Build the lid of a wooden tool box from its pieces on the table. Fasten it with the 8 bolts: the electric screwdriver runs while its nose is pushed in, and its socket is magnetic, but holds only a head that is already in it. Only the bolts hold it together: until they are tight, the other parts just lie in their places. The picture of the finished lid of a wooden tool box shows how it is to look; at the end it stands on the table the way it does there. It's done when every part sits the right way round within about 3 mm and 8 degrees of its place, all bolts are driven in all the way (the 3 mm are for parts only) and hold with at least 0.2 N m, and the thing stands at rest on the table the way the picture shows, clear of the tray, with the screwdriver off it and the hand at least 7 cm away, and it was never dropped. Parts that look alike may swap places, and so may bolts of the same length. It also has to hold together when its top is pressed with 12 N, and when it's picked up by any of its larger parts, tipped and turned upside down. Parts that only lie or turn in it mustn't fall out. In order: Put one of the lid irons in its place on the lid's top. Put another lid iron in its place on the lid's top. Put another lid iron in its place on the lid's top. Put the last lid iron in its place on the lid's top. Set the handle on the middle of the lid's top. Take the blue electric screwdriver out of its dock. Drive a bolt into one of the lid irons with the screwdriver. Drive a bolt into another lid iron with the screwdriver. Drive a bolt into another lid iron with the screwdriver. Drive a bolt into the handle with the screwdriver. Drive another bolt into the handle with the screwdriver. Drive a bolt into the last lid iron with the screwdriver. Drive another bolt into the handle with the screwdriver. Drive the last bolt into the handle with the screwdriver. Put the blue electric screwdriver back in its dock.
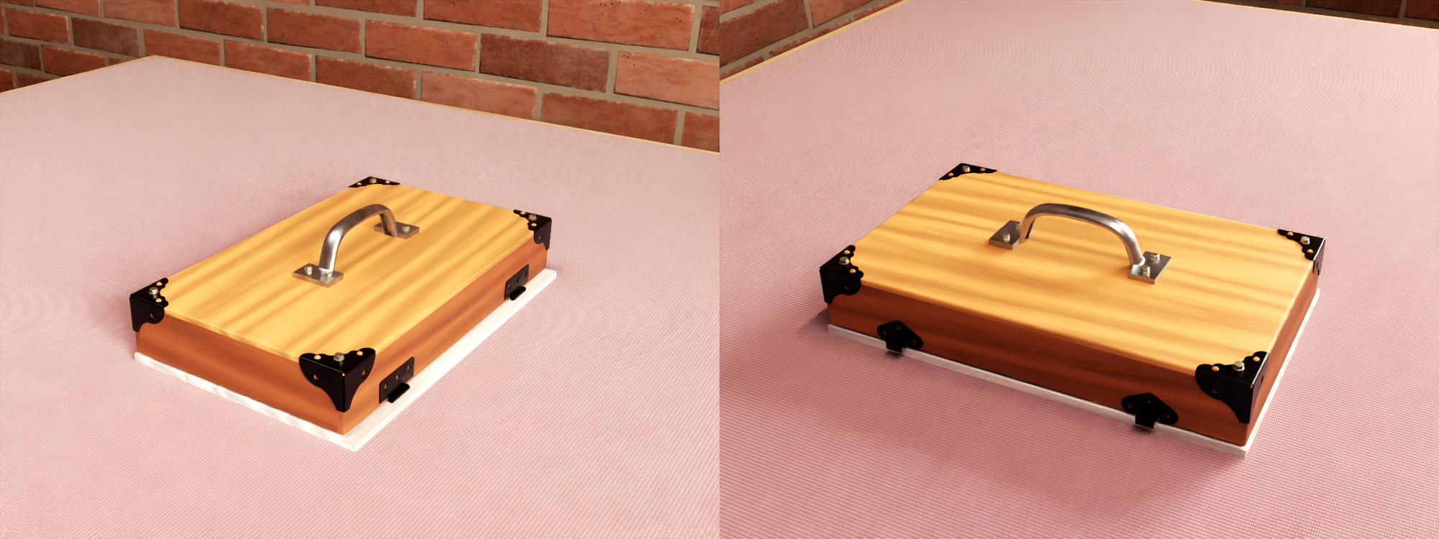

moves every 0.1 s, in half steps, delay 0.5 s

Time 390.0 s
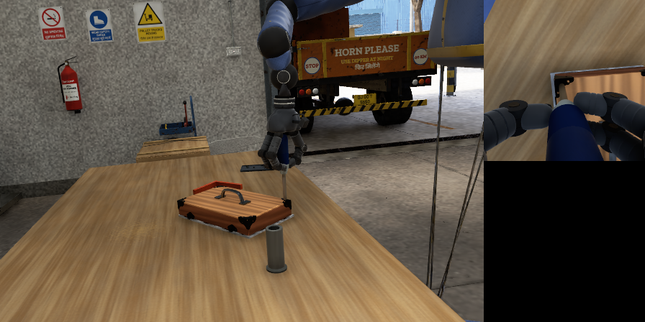C513 R524579548494600498421495439019t500478657i515518659m485521659e541458650

hold
hold
hold
R503504497
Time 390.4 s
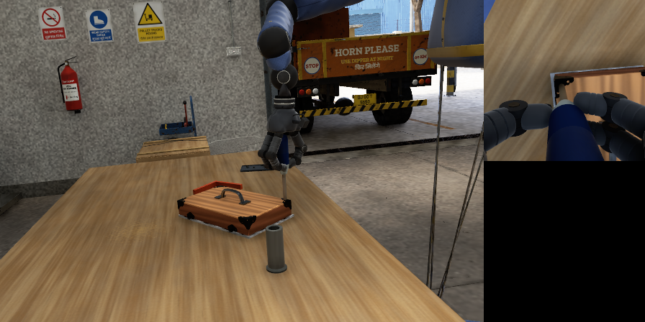C513 R524579548494600498421495439019t500478657i515518659m485522659e541458650

hold
R502504500
R502504500
hold
